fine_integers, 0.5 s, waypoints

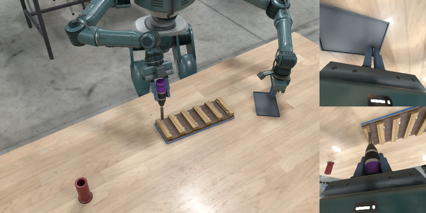R 560 -137 162, 47 10 -88, -21 98 0, 36. L 499 379 17, -13 4 -99, -94 31 14, 8. Base. Camera 1403 -338 949, -70 16 -70, 22 98 1
56020,-13733,16238,-2733,26261,751,3616,49905,37922,1714,17883,-24753,-1762,777,0,0,0

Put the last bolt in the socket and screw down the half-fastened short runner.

57073,-13351,16132,-2835,27046,582,0,49854,38004,1373,18527,-25412,111,889,7,7,0
